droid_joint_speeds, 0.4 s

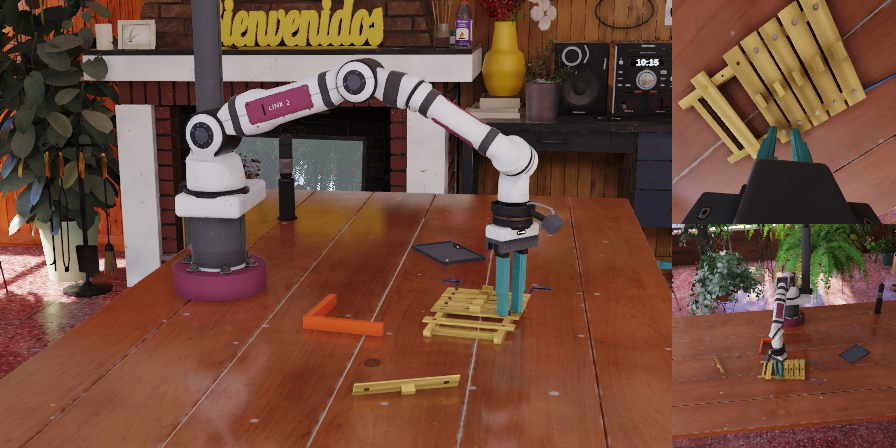R joints 12 66 55 -20 70 -166, 530 -111 28, 0 -1 -100, 70 71 -1, 20. Camera 556 -1611 514, -20 95 -23, 98 20 -1

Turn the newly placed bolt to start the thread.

[0.00, 0.00, 0.00, 0.00, 0.00, 0.00, 0.90]
